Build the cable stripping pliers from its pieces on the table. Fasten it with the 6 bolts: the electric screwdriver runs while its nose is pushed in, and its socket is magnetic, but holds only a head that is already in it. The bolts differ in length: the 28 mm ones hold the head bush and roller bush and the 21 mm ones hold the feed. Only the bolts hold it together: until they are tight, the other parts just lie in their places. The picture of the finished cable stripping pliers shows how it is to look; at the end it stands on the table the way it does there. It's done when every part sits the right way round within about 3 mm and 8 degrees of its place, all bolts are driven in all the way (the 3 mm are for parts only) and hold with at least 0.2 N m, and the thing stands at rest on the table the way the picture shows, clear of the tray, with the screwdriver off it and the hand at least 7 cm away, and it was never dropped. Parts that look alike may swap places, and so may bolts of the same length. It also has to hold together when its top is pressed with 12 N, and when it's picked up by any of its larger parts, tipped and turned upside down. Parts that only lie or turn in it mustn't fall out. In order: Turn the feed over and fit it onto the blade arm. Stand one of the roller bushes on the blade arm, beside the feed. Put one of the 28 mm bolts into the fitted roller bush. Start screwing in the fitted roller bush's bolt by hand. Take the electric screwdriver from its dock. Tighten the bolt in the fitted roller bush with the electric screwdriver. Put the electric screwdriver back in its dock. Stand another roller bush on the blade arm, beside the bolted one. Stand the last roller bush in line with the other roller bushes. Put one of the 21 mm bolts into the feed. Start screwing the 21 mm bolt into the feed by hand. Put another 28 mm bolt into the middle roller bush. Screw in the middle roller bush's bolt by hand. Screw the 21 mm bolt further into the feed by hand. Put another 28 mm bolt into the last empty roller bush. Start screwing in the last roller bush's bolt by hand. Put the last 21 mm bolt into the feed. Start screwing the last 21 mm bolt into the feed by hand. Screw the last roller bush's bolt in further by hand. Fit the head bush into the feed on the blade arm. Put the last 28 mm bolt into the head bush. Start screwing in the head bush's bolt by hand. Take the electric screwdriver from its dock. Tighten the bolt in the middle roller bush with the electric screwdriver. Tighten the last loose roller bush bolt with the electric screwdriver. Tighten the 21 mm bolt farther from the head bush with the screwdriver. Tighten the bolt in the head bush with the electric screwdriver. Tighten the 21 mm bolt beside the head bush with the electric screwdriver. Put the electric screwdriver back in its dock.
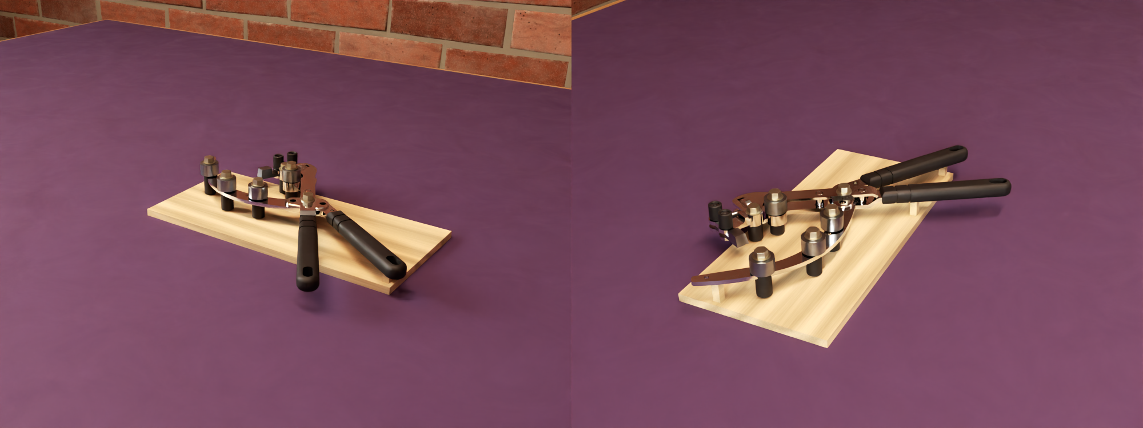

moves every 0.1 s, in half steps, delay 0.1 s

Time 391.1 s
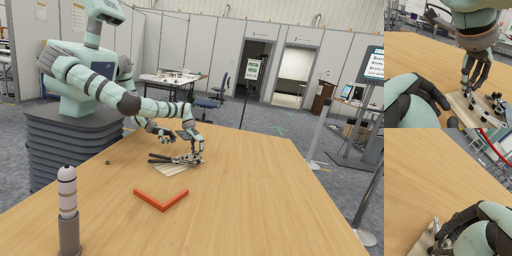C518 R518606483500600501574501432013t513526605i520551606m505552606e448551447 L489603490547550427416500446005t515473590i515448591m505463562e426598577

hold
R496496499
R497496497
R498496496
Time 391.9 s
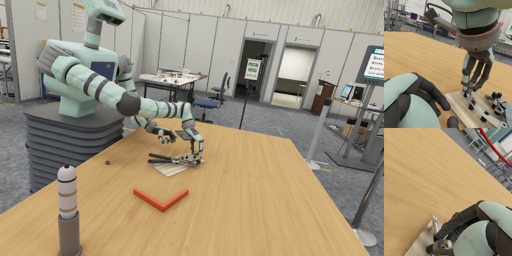C518 R518606482500600501574501432013t513526605i520551606m505552606e448551447 L489603490547550427416500446005t515473590i515448591m505463562e426598577

R499496501
Rt500501500
Rt500499500i500501500
Rm500502500
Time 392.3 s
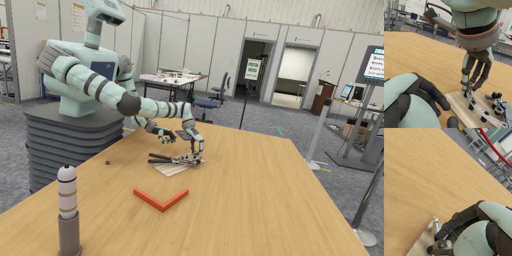C518 R518606482500600501574501432013t513526605i520551606m505552606e448551447 L489603490547550427416500446005t515473590i515448591m505463562e426598577

Rt500498500i500503500m500503500
Rt500497500i500503500m500504500
Rt500496500i500505500m500504500
hold
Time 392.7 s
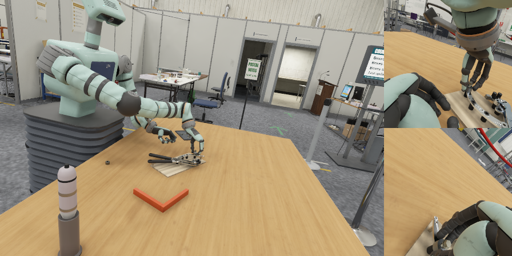C518 R518606482500600501574501432018t513523605i520553606m505555606e448551447 L489603490547550427416500446005t515473590i515448591m505463562e426598577

Rt500499500
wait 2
R497496500
R497492500
R499486499
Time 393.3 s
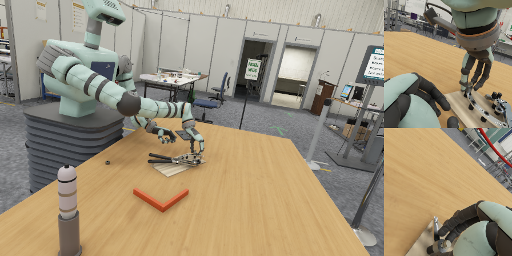C518 R518606482500600501574501432023t513522605i520557606m505557606e448551447 L489603490547550427416500446005t515473590i515448591m505463562e426598577

R499480499
R497482500
hold
R497494500
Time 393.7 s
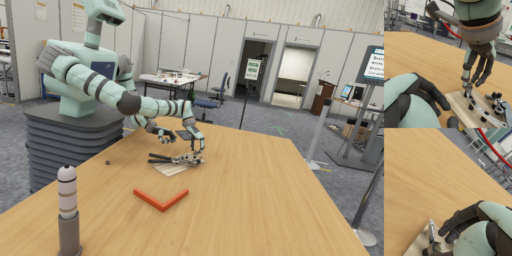C518 R518603482500600501574501432023t513522605i520557606m505557606e448550446 L489603490547550427416500446005t515473590i515448591m505463562e426598577

hold
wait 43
Rt500504500i500497500m500498500
Rt500506499i500498500
Rt501515496i499493498m500493498
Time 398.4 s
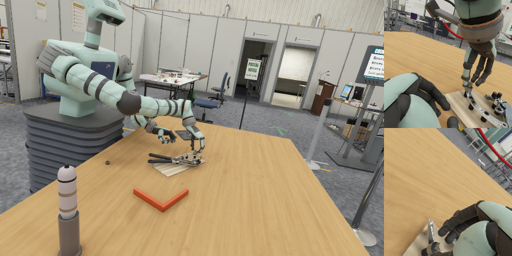C518 R518603482500600501574501432020t513523605i520555606m505556606e448550446 L489603490547550427416500446005t515473590i515448591m505463562e426598577

R497498500500486500500t500502500i500498500m500497500
R497498500500466500500t500498500
R499496499500444500500
R499494499501424501500
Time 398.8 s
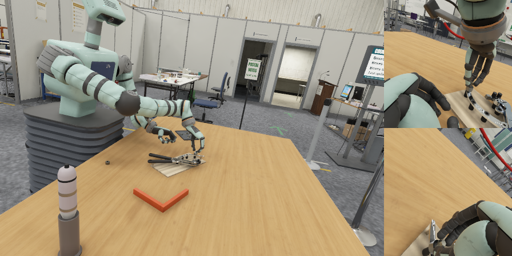C518 R518603482499600501585501447012t513528604i520553605m505553605e447550440 L489603490547550427416500446005t515473590i515448591m505463562e426598577

R499496499501414501500e483486436
R496498499501412499500
R497496500501412499500
R499496499501412501500
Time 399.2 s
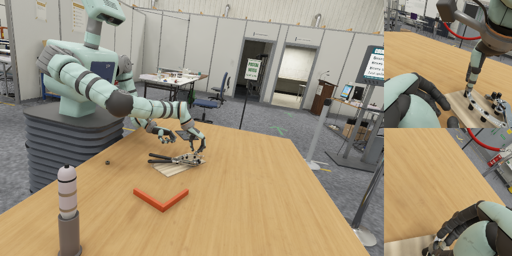C518 R519603482499600499600501509014t513526604i520553606m505553606e443547427 L489603490547550427416500446005t515473590i515448591m505463562e426598577

R500496500501414501500
R500494500503414500500
R500494500503414500500
R500496500501414501500
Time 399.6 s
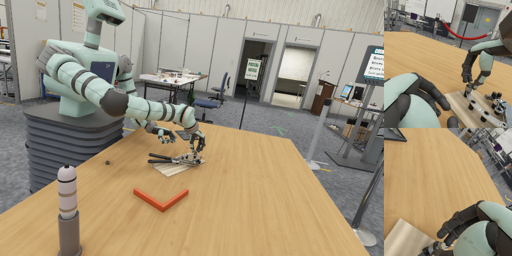C518 R519603482498600498578502562014t513526604i520553606m505553606e443546426 L489603490547550427416500446005t515473590i515448591m505463562e426598577

R499496501503428500500
R496496504503446500500
R497496503500468500500
hold
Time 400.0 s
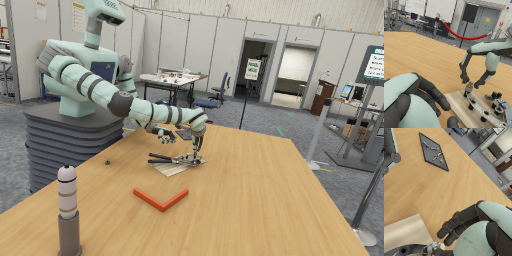C518 R520603483499600500532501595014t513526604i520553606m505553606e446549437 L489603490547550427416500446005t515473590i515448591m505463562e426598577

R497496497
hold
hold
hold
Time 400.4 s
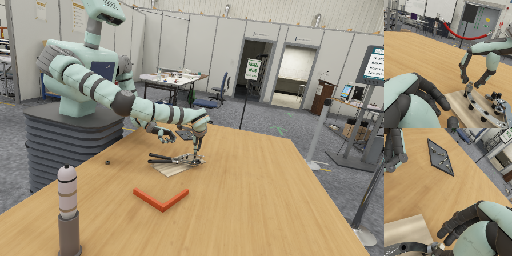C518 R520603483499600499530501595014t513526604i520553606m505553606e446549438 L489603490547550427416500446005t515473590i515448591m505463562e426598577

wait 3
Ri500498500m500498500
Rt500504501i500494500m500494500
hold
Rt500505500
Rt500504499i500497499m500498499
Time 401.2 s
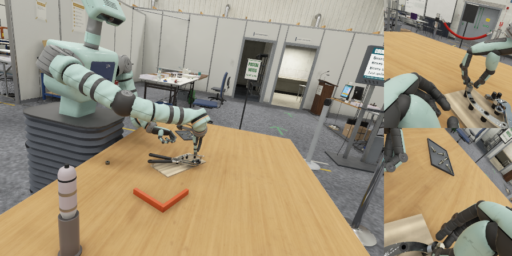C518 R520603483499600499530501595007t513529605i520548606m505548606e446549438 L489603490547550427416500446005t515473590i515448591m505463562e426598577

R497496500500514500500t500504498i499497499m500497499
R494498500500534500500t500505498i499496499m500496498
R494498500499560499500t500504499m500497499
R497498500499582499500i500498499
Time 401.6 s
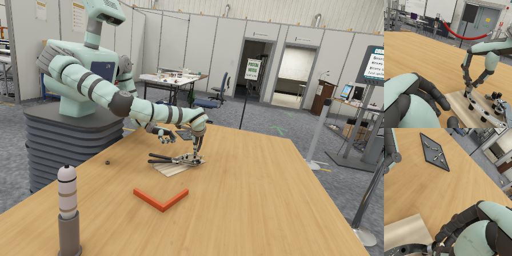C518 R520603483499600499542501591004t513530604i520546605m505547605e445549433 L489603490547550427416500446005t515473590i515448591m505463562e426598577

R496498502501590499500
R494498503501592499500
R496498504500594500500i500499500
R499498504500596500500
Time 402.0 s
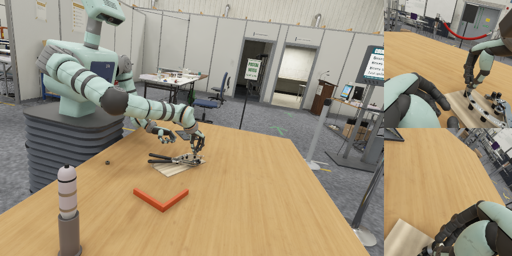C518 R519603482498600500593502537003t513530605i520545605m505546605e443544426 L489603490547550427416501446005t515473590i515448591m505463562e426598577

R500498503500596500500e519506545
R499496501499594499500
R500498500499594499500
R500498503497594500500
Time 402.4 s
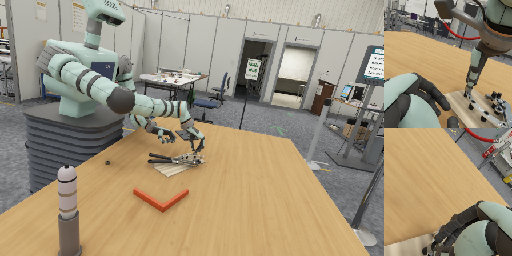C518 R518603482499600502594502466003t513530605i520546605m505546605e447546437 L489603490547550427416500446005t515473590i515448591m505463562e426598577

R497498503497580500500
R497498503497560500500e511498570
R496498502497536500500
R496498502499514501500
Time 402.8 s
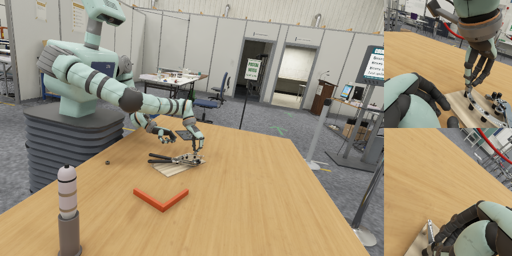C518 R518603483500600502563501423002t513531604i520545605m505545605e450546450 L489603490547550427416500446005t515473590i515448591m505463562e426598577

Ri499498499
hold
hold
Rt500503499i500499500
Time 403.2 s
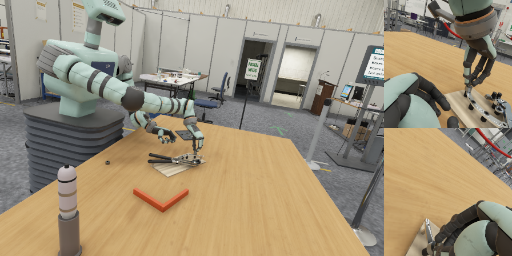C518 R518603483499600502561502421002t513531604i520545605m505545604e450546451 L489603490547550427416500446005t515473590i515448591m505463562e426598577

Rt500501500
Rt500499500i500501500m500501500
hold
Rt500498500i500502500m500503500
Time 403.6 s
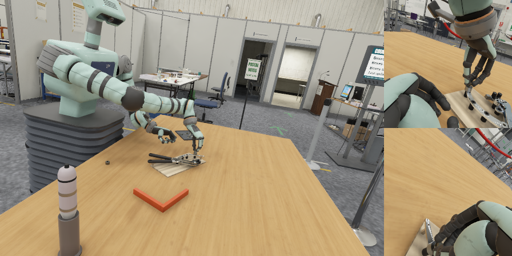C518 R518603483499600501561501421003t513530605i520546605m505545604e450546451 L489603490547550427416500446005t515473590i515448591m505463562e426598577

Rt500497500i500503500m500504500
Rt500496500i500504500m500505501
Rt500498500i500504500
Ri500503500m500503501
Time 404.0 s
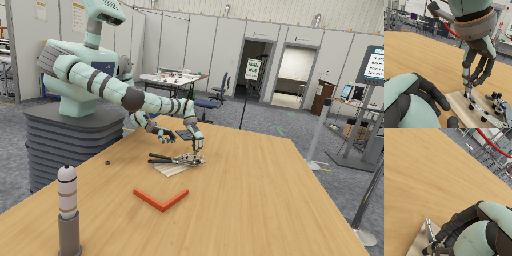C518 R518603483499600501561502421010t513527605i520549605m505549605e450547451 L489603490547550427416500446005t515473590i515448591m505463562e426598577

Ri500502500
hold
R499498499500482500500
R499498499500460500500
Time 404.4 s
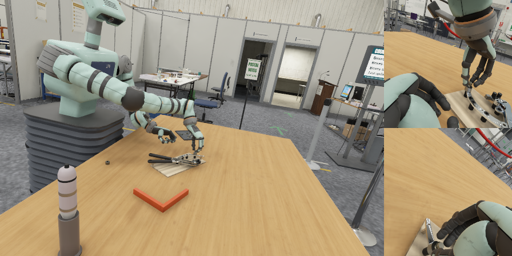C518 R518603483499600502562502422012t513527605i520551605m505552605e449547450 L489603490547550427416500446005t515473590i515448591m505463562e426598577

R497496497500436500500
R497496497501416499500
R497496497501408499500e483490424
R499496499500406500500
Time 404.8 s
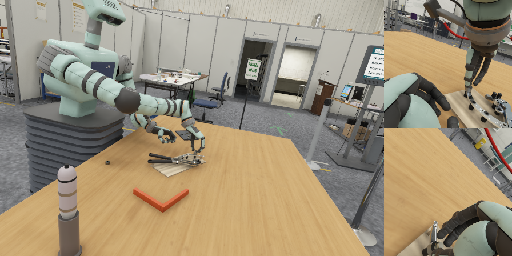C518 R519603482499600501593501464012t513527605i520552605m505552605e446546434 L489603490547550427416500446005t515473590i515448591m505463562e426598577

R497496500501404501500
R499496499503404500500
R499496499503406500500
R499496499503406500500
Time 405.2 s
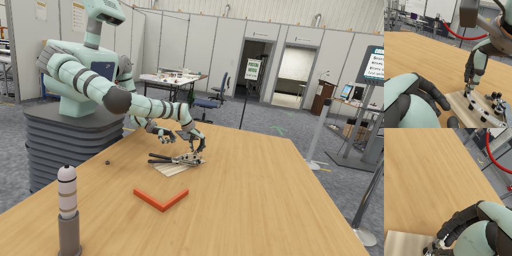C518 R519603482498600499596502527012t513527605i520552605m505552605e444544426 L489603490547550427416500446005t515473590i515448591m505463562e426598577

R500494497503406500500
R500494500503408500500
R500496503501424499500
R499498501501444499500
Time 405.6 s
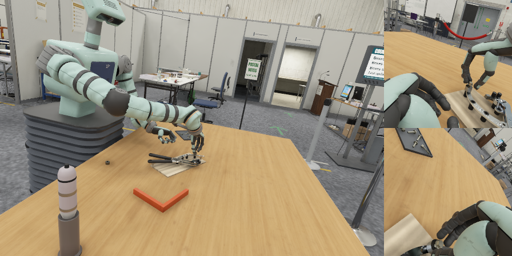C518 R520603482499600499549501587012t513527605i520552605m505552605e445548432 L489603490547550427416501446005t515473590i515448591m505463562e426598577

R497496500500468500500
hold
hold
Rt500503500i500499500m500498500
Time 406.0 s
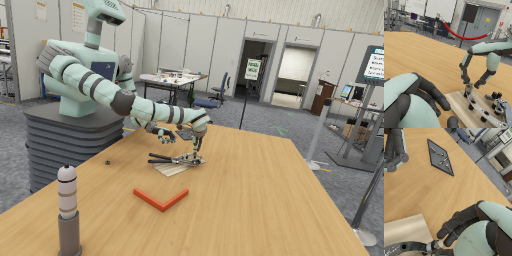C518 R520603483499600499530501595012t513527605i520552605m505552605e446548437 L489603490547550427416500446005t515473590i515448591m505463562e426598577

Rt500505500i500496500m500495500
hold
Rt500502500i500498500m500499500
Rt500504499m500499499
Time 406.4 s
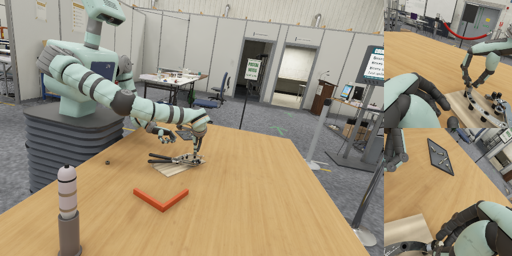C518 R520603483499600499531501595006t513530605i520549605m505548605e446548437 L489603490547550427416500446005t515473590i515448591m505463562e426598577

hold
R497498500500502500500t501505498i499498499m500498499
R497498500500518500500t501503499
R497496500500538500500i499497499
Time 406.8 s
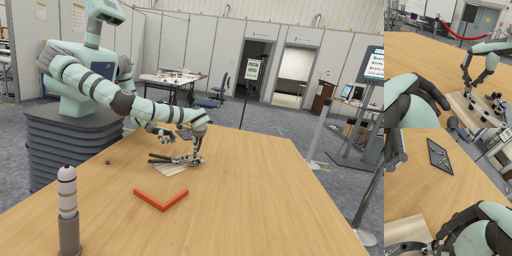C518 R520603483499600499536501593003t513532604i520549605m505547604e446548435 L489603490547550427416500446005t515473590i515448591m505463562e426598577

R497496500500564500500
R496498502500584500500
R496498502500592500500
R496498502500594500500
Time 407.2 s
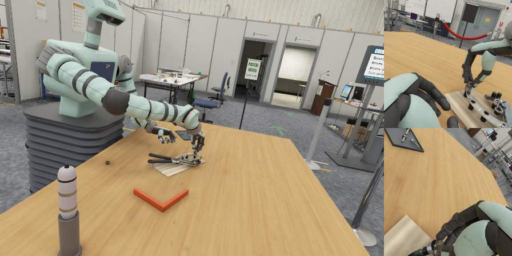C518 R519603482498600499582502557003t513532604i520549605m505546604e444543425 L489603490547550427416501446005t515473590i515448591m505463562e426598577

R497500503500594500500
R499498504499594499500
R499498501499594499500e519504547
R499498501499596499500
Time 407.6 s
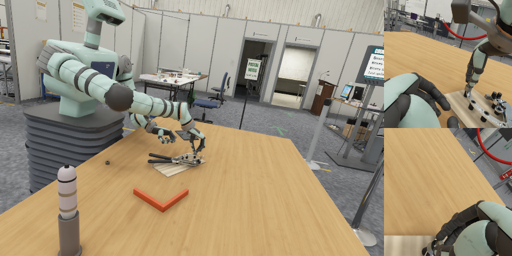C518 R519603482498600502599502489003t513532604i520549605m505546604e446542431 L489603490547550427416501446005t515473590i515448591m505463562e426598577

R499498501499596499500
R497498503497594500500
R497498503497576500500e516502580
R497498500497556500500i500499500
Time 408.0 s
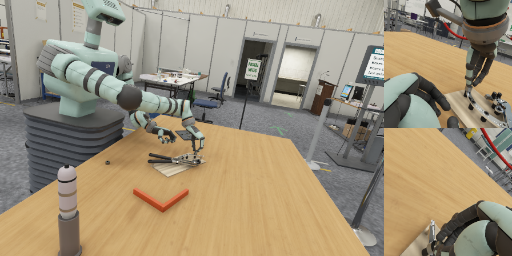C518 R518603482500600502571501430003t512532604i520548605m505546604e450544446 L489603490547550427416500446005t515473590i515448591m505463562e426598577

R497498500499532501500
hold
hold
hold
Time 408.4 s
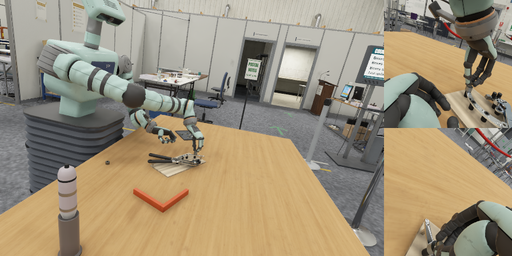C518 R518603482500600502560501420003t512532604i520548605m505546604e450544451 L489603490547550427416500446005t515473590i515448591m505463562e426598577

hold
Rt500502500
Rt500501500i500499500
Rt500499500i500501500m500501500
R497498500t500498500i500502500m500502500
Rt500497500i500503500m500503500
Rt500497500i500503500m500503500
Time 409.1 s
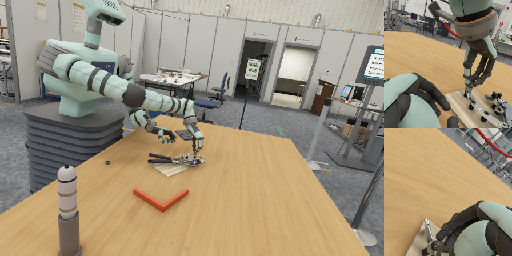C518 R518603482500600501561501420005t512531604i520549605m505547604e451544451 L489603490547550427416500446005t515473590i515448591m505463562e426598577

hold
Rt500498500m500502501
R497496500500494500500m500502501
R497496500500476500500m500502501
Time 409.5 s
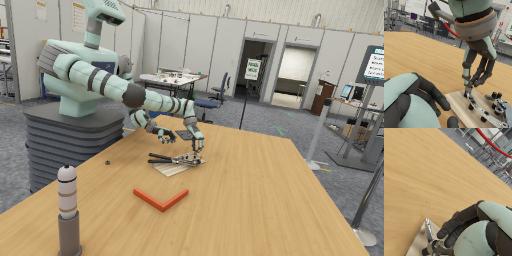C518 R518603483499600501562502422011t512528604i520552605m505550605e450544451 L489603490547550427416500446005t515473590i515448591m505463562e426598577

R499496499500454500500t501499500
R497496497500430500500
R497498497500414500500m500501500
R497498497501406499500e482492426
